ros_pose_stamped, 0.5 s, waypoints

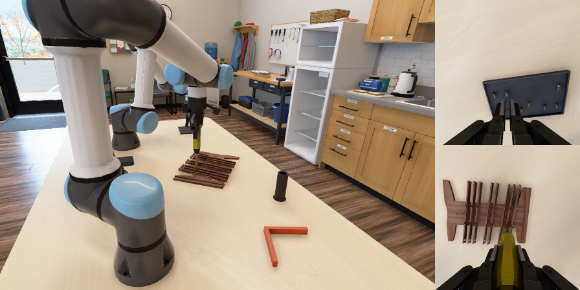R 330 -20 194, -1 -1 -100, -57 -82 2, 29. L 465 614 46, -17 5 -98, -27 -96 0, 6. Camera 38 -926 521, 36 85 -37, 92 -38 3
right_pose: {position: {x: 0.3297, y: -0.0204, z: 0.1940}, orientation: {x: 0.954, y: -0.300, z: -0.004, w: 0.007}}
right_gripper: {position: 0.0285}
left_pose: {position: {x: 0.4646, y: 0.6137, z: 0.0457}, orientation: {x: -0.987, y: 0.138, z: 0.086, w: 0.012}}
left_gripper: {position: 0.0060}

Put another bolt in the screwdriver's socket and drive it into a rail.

right_pose: {position: {x: 0.3296, y: -0.0205, z: 0.1890}, orientation: {x: 0.954, y: -0.301, z: -0.001, w: 0.003}}
right_gripper: {position: 0.0188}
left_pose: {position: {x: 0.4637, y: 0.6147, z: 0.0369}, orientation: {x: -0.986, y: 0.142, z: 0.086, w: 0.013}}
left_gripper: {position: 0.0080}
